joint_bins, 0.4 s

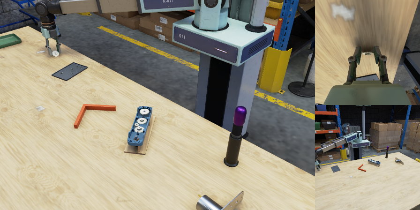R joints 60 81 171 172 2 -84 -143, 446 -680 23, 1 5 -100, -99 13 0, 35. Torso joints 640. Base. Camera 1169 743 753, -59 -56 -58, -69 73 0

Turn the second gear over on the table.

128 127 128 128 127 131 128 82 128 128 128 128
